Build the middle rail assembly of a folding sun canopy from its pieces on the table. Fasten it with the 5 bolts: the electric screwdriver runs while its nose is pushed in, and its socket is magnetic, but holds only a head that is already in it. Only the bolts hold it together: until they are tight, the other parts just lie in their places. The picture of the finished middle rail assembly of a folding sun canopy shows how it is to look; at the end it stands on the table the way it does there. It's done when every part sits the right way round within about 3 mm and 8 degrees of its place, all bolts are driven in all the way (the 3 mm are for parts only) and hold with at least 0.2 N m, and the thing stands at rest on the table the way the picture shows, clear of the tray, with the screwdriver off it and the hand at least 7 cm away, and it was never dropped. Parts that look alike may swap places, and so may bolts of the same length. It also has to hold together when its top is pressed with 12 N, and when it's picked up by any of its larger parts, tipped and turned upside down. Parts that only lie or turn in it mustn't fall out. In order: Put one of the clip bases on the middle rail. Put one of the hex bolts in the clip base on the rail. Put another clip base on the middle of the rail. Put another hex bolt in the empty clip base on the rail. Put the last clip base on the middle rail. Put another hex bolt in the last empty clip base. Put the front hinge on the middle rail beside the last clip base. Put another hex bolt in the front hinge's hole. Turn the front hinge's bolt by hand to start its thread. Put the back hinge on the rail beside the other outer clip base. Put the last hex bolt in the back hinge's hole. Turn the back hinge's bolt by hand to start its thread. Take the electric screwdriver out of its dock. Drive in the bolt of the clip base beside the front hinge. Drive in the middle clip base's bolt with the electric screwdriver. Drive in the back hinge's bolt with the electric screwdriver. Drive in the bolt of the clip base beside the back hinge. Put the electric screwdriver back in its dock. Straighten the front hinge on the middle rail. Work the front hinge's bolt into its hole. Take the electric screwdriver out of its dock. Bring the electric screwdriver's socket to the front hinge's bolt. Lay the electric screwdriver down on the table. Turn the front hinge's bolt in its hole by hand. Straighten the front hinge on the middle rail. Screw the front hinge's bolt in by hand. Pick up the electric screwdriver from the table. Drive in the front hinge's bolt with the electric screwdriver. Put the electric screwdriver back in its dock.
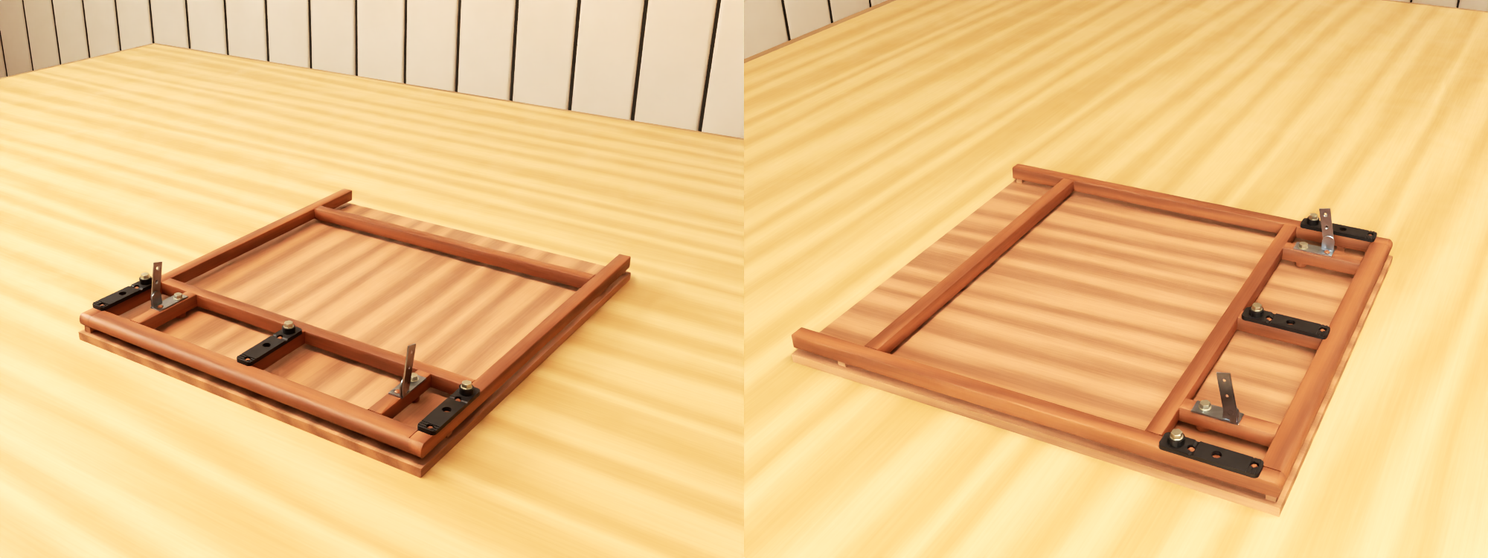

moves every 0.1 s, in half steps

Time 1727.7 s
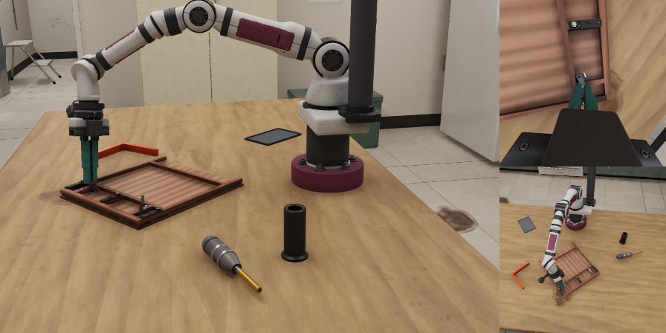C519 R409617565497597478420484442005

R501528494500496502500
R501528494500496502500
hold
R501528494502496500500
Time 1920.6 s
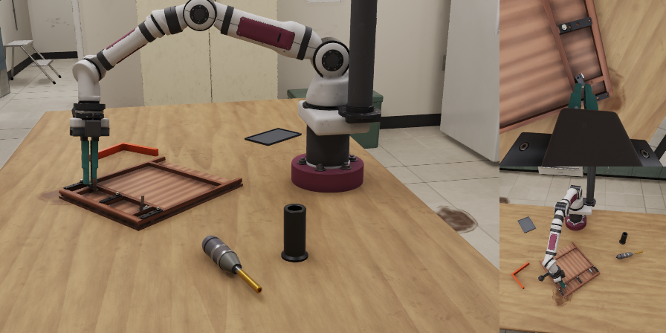C519 R409617564495597477412485454005

R507528495502494498500
hold
hold
R505528495500496498500
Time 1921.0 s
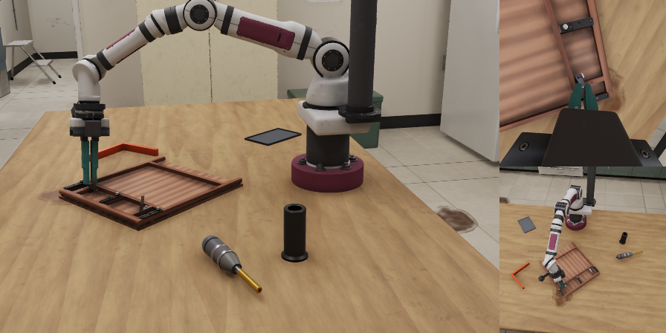C519 R409617564496597478413485453005

hold
R507528495500496498500
hold
R507528495502494498500
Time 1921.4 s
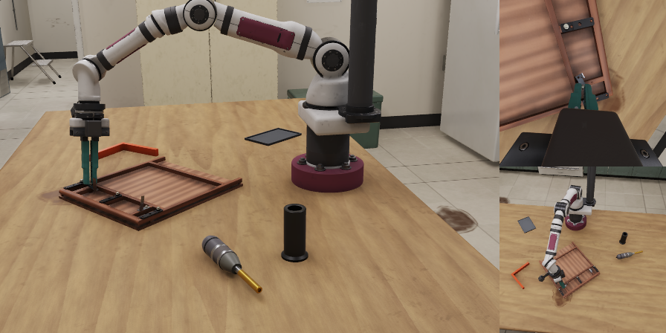C519 R409617564496597477414485452005

hold
hold
R505528497500496498500
hold
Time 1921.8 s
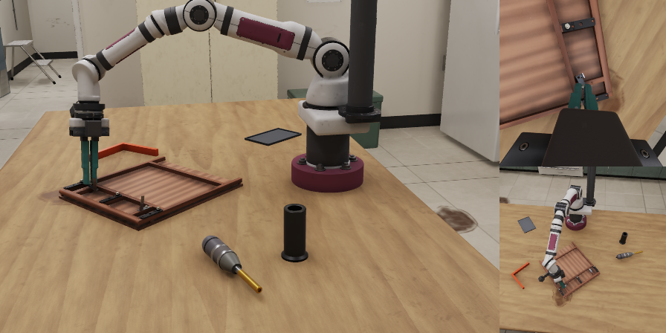C519 R409617564496597477415485450005

R505528497502496498500
R505528497502496500500
R505530497502494500500
hold
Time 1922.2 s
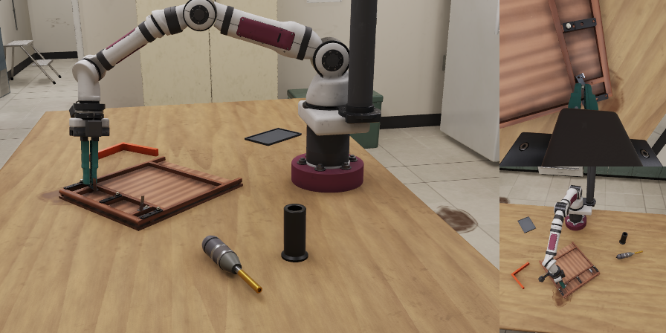C519 R409617564496597477416484448005

R507528495
R507528495502496498500
hold
R505528495500496498500
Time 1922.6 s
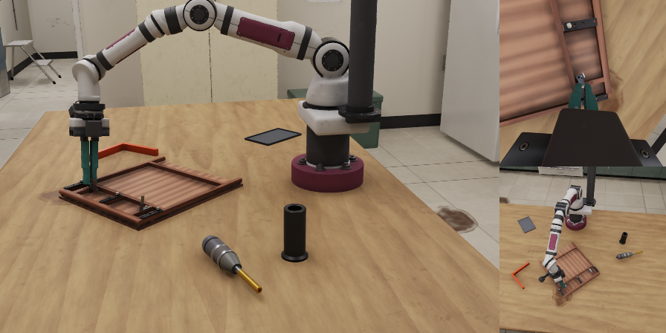C519 R409617564496597478416484448005

R505530495500494498500
hold
R505528495
R505528495500496500500
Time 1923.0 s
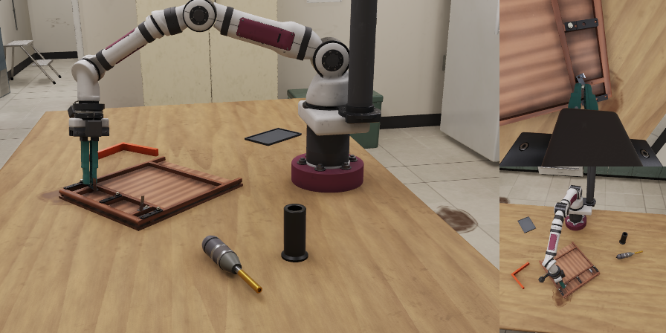C519 R409617564496597477417484446005

hold
R505528495502496498500
R505530495502496498500
hold
